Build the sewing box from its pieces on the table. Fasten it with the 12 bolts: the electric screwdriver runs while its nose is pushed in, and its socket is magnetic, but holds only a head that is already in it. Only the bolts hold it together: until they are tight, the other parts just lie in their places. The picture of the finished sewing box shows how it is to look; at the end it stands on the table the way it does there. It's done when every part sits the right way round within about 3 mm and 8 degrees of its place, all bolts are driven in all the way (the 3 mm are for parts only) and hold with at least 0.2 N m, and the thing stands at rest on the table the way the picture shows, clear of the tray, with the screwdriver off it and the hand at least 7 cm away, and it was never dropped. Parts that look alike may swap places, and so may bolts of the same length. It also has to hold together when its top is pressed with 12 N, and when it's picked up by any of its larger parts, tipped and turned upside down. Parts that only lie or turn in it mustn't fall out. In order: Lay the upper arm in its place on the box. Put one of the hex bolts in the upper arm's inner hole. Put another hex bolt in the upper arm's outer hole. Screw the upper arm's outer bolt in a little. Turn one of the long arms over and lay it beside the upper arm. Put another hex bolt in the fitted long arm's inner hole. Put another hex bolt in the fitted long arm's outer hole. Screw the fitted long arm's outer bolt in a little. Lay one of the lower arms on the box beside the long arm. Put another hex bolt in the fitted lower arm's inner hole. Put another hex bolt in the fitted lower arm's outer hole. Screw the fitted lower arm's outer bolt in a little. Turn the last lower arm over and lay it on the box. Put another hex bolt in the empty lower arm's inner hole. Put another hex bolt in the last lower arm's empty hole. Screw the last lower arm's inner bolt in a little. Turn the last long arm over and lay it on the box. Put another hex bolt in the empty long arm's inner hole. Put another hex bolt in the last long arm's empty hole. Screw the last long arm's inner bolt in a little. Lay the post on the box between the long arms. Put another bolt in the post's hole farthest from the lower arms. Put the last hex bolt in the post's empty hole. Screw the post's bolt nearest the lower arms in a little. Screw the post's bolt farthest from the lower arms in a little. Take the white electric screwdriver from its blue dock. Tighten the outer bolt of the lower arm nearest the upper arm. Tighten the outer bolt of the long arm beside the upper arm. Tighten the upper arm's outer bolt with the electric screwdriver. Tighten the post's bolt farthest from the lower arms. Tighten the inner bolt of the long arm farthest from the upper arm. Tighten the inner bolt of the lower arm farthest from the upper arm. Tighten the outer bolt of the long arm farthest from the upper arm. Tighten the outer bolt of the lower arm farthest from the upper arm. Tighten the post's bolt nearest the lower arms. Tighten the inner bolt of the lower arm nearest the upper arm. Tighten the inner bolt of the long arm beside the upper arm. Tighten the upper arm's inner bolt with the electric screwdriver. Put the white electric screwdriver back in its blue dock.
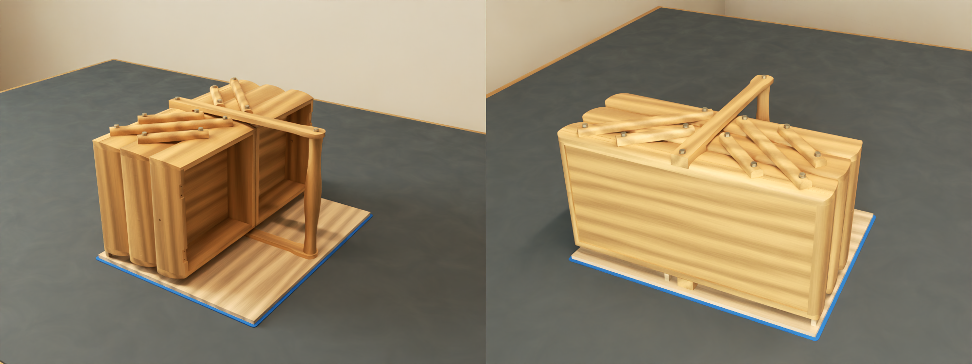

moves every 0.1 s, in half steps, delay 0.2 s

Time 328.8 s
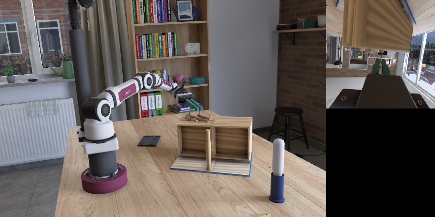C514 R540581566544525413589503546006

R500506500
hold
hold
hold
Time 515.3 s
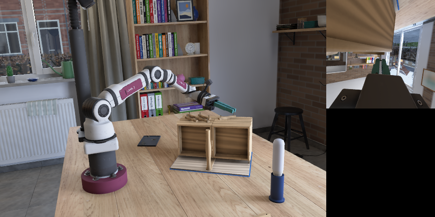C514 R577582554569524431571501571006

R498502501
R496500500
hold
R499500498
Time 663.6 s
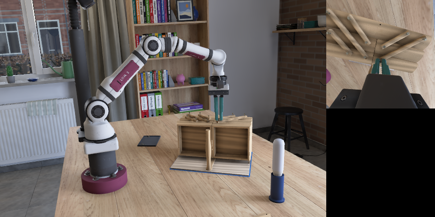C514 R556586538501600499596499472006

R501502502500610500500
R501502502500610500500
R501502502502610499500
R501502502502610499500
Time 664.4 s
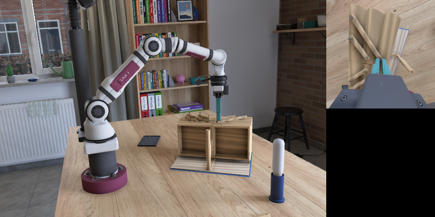C514 R557586538499600499468499405006

R500500500500610500500
R500500500500610500500
R500500500500612500500
R500502500500610500500
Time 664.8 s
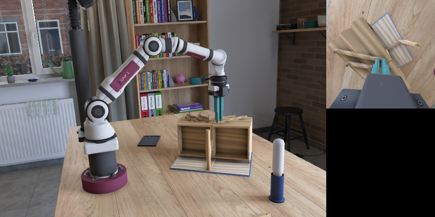C514 R557586538499600500410499457006

R499502498500610500500
R499502498500610500500
R499502498500610500500
R499502498500610500500
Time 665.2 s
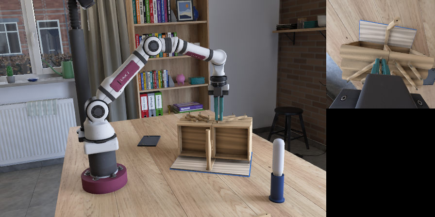C514 R557586538499600501407499536006

R500502500498610501500
R500502500498606501515
R500502500500570500506
R500502500500528500500
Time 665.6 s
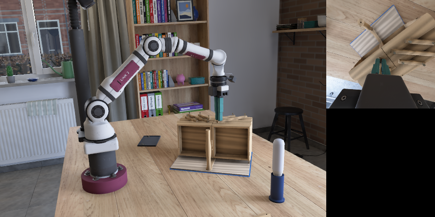C514 R557586537500600501461499592006

hold
hold
hold
hold
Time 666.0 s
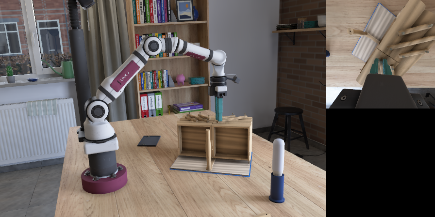C514 R557586537500600501482499598012

R500496500
R500494500500496500500
R500494500500462500500
R500498500500420500500
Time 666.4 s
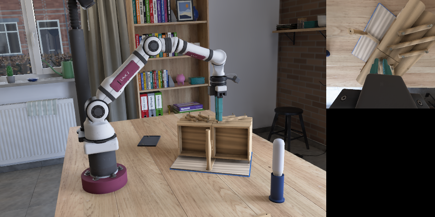C514 R556586537500600500482500598012

R500500500500398500500
R498500501500394500500
R498500501500392500500
R500500500500392500500
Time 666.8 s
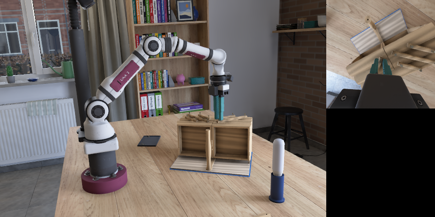C514 R557585538500600500439499579012

R502498499500392500500
R502498499500394500500
R500500500500394500500
R500500500500394500500
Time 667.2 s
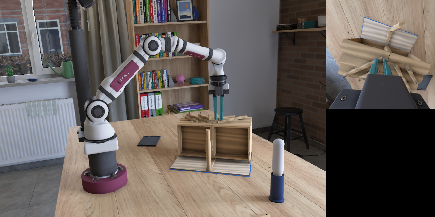C514 R557585538499600500401499512012

R500500500500392500500
R500500500500392500500
R500500500500392500500
R500500500500392500500
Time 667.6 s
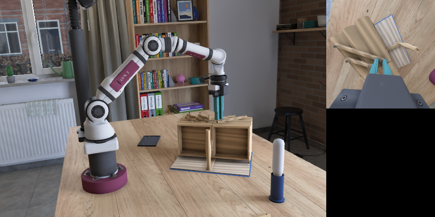C514 R557585538499600500428499431012

R500500500500394500500
R500500500500398500500
R500500500500432500500
hold
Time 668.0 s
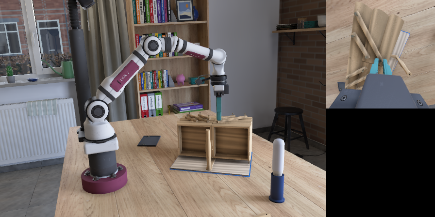C514 R557585538500600500497500400012

hold
R498500501498500501494
hold
hold
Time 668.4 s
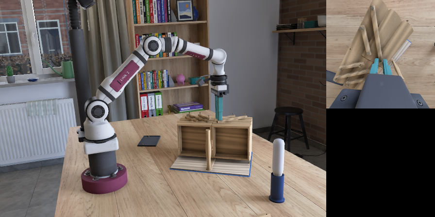C514 R557585538500600500518500402012

hold
hold
hold
R500502500
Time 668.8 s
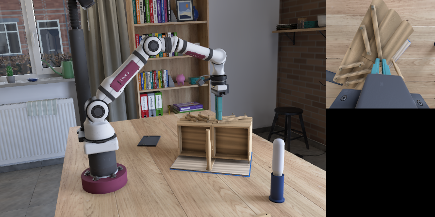C514 R557585539499600499518499402006

R502504499
R502506499500504500500
R502506499500536500500
R500506500500576500500
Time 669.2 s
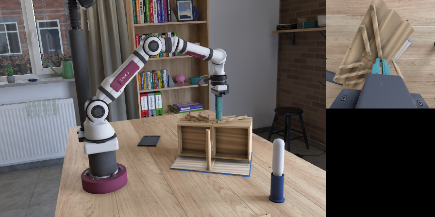C514 R557585539499600499518499402006

R500504500500598500500
R500504500500604500500
R500504500500604500500
R500502500500602500500
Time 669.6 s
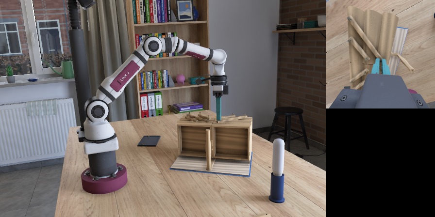C514 R557586538499600499464499407006

R500502500500604500500
R500502500500600500500
R500500500500564500500
R500500500500526500500
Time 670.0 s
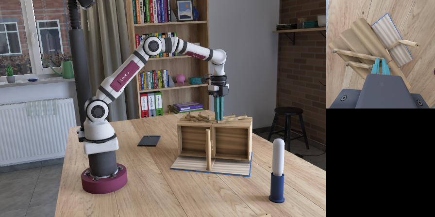C514 R557586538499600500410499456006

hold
hold
hold
hold
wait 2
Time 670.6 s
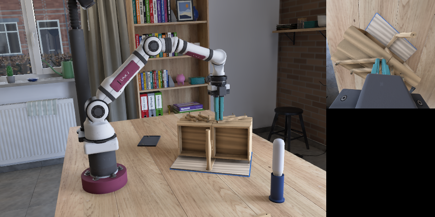C514 R557586538499600500403499475006

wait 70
R500500500500500500508
hold
hold
hold
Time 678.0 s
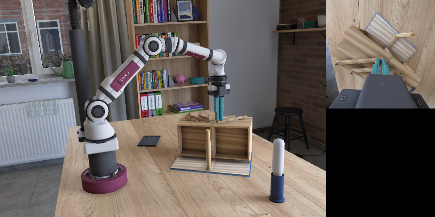C514 R557586538499600500403499475006

hold
R500496500
R499490498
R501484487
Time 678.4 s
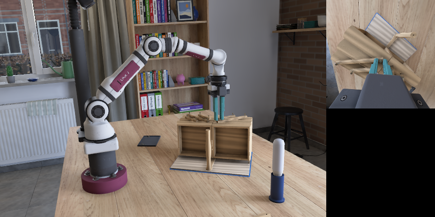C514 R557586538499600500403499475014

R502480473500498500500
R505482453502486499500
R508490432501472497500
R508496417499466498500
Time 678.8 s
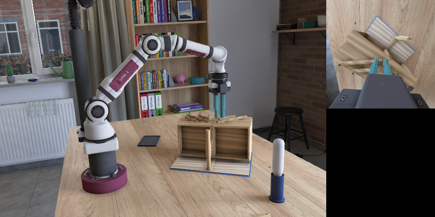C514 R557583535499600500403499474014

R507500407497464499540
R504504400497462499540
R500506395497462499540
R499506393497464499532
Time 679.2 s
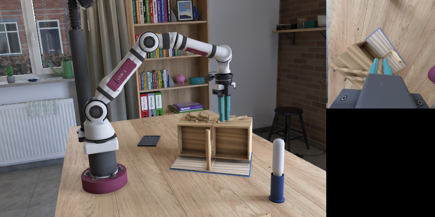C514 R559582516501600501413501450021

R500508390497464499500
R497508389496464500500
R494508391496462500500
R494510391496462500500
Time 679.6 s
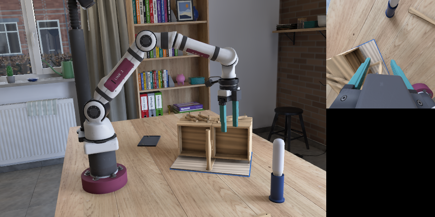C514 R559583494501600501430502429060

R494516391496464500500
R491520394496464500500
R489520399496462500500
R486524403495462498500
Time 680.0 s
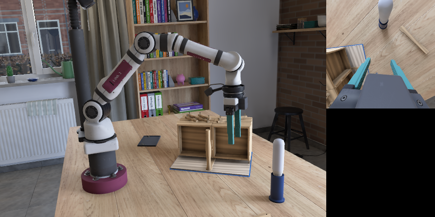C514 R557586471502600500451501413060

R487530406495462498500
R485534413496464500500
R484534416496464500500
R484536420496462501500
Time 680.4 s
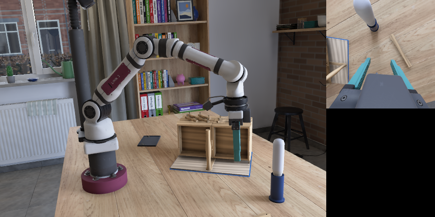C514 R555590454503600499474500403060

R483540425496462501500
R482544432496462501500
R482550438496462501500
R485554450496464501500
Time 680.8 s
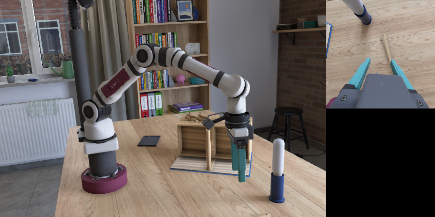C514 R551598437503600499501498400060

R487558462499464503500
R492558475500466504500
R497554486501472504500
R499546496501482502500
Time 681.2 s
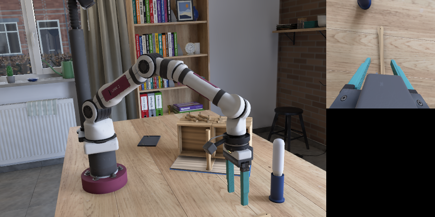C514 R547611426501600499532499405060

R500538500
R503524501498498501500
hold
hold
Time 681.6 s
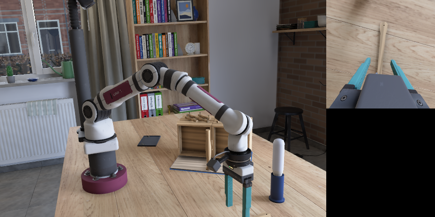C514 R547620425500600500542500409060

hold
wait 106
R500500500500498500471
R507514502
R517534504
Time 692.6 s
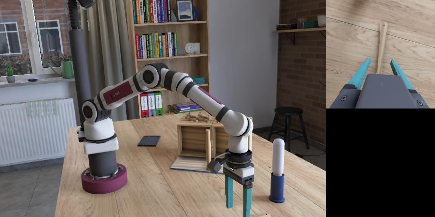C514 R547620425500600499542499409060

R522540506
R518534508
R514524508
R510518505
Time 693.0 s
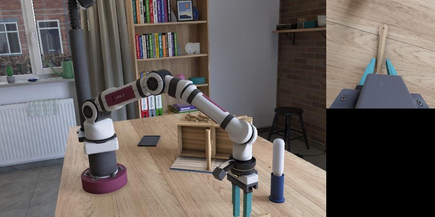C514 R550626425499600499543500410031

R507512502
R503508501
R501504502
hold
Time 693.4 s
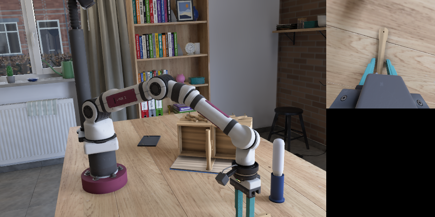C514 R552630427499600499543500410031

hold
R502500499500502500469
hold
R500500500
hold
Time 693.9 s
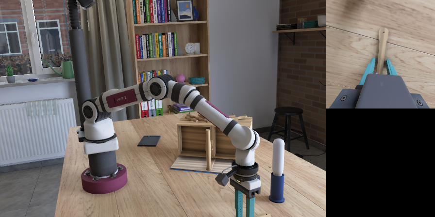C514 R552630427500600499543499410031

hold
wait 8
R500498500
R500480500
R502456499
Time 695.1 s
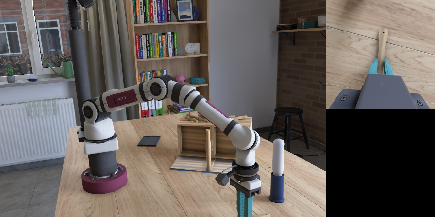C514 R552631427499600499542499409017

R501432502499512498500
R500416504498526494500
R498414511498534494500
R499420520499536496500
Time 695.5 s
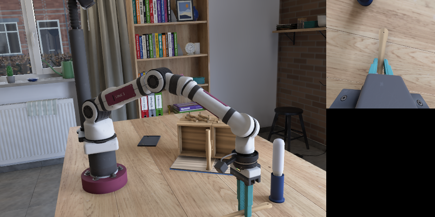C514 R552622427501600499539498408017

R502428532500536496500
R504436543500538496500
R505444552501538497500
R505450556504538499500
